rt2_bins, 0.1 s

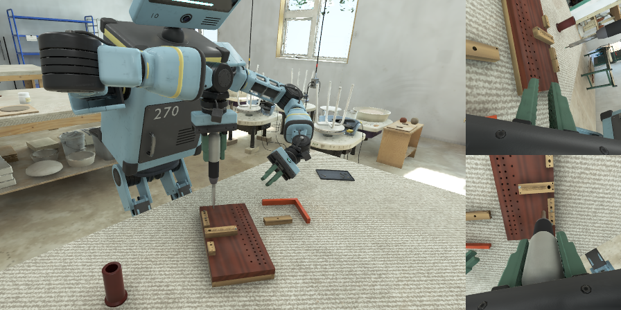R 374 -81 1016, 0 0 -100, -41 -91 0, 35. L 394 145 873, 0 -93 -36, -65 -27 71, 14. Base. Camera 907 -564 1303, -64 67 -37, 71 70 4

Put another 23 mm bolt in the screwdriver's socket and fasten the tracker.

0 128 122 123 128 128 128 253 130 140 128 138 149 138 222 128 128 128
